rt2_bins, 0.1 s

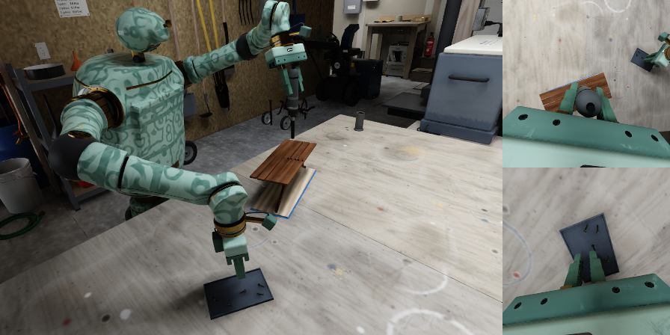R 572 -401 58, 8 -2 -100, 48 -88 6, 14. L 618 11 374, 31 -26 -91, -64 -77 0, 31. Base. Camera 782 -847 601, -30 82 -48, 95 31 -6

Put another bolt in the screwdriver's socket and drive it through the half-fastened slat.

0 128 124 125 129 133 129 222 128 128 128 128 128 128 255 128 128 128
